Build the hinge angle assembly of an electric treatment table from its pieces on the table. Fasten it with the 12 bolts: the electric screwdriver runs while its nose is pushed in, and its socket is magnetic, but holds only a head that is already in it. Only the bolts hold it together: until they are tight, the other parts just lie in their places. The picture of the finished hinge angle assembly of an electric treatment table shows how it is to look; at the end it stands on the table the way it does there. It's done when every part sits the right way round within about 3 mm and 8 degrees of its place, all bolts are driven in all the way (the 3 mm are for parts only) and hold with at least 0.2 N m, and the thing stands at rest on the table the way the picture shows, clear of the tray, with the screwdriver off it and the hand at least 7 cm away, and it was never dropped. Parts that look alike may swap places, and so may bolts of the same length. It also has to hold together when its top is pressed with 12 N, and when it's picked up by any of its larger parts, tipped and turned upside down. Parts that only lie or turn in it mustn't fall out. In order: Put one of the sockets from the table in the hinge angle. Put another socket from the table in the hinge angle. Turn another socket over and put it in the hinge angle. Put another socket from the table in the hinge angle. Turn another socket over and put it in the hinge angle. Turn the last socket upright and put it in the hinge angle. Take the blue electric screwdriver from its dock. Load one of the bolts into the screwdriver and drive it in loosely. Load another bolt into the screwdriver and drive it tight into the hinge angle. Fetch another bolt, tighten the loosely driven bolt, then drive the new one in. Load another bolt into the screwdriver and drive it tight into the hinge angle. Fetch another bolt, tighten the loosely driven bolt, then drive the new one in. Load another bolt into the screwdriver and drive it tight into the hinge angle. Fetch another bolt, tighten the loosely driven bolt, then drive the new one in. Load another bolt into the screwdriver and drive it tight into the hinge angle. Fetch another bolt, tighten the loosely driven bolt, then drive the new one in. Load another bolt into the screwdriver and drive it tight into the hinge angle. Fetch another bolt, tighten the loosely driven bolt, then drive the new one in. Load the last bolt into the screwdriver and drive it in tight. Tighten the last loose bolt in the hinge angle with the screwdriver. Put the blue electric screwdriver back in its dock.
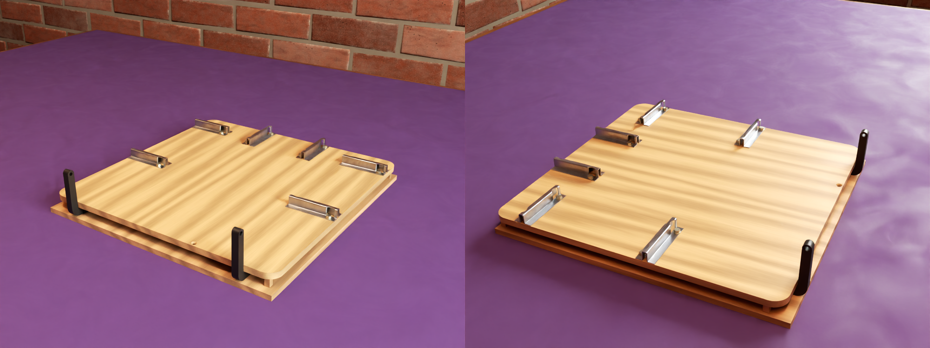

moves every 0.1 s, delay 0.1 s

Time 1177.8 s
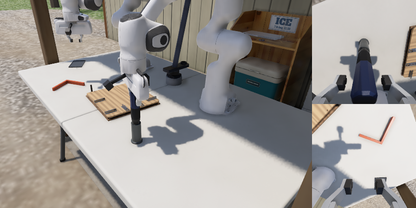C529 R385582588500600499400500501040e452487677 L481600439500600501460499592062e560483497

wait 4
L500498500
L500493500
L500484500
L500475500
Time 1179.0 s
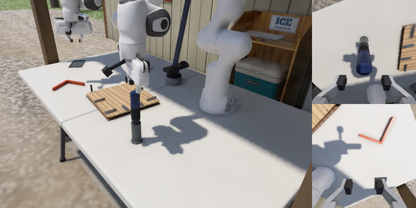C529 R385582588500600499400500501040e452487677 L481586439500600500460500592062e566481503

L500490500
hold
hold
hold
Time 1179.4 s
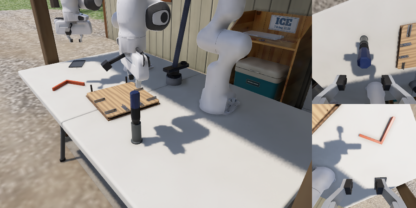C529 R385582588500600499400500501040e452487677 L481582439500600500460500592062e568481505

hold
hold
hold
hold
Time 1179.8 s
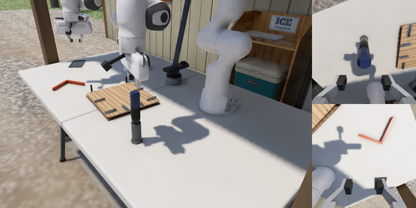C529 R385582588500600499400500501040e452487677 L481582439500600501460500592062e568481504

hold
hold
hold
hold
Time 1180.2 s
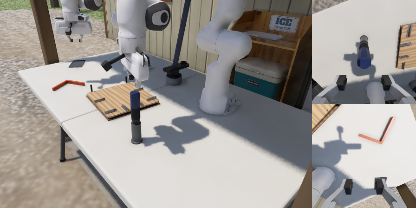C529 R385582588500600499400500501040e452487677 L481582439500600501460500592062e568481504

done
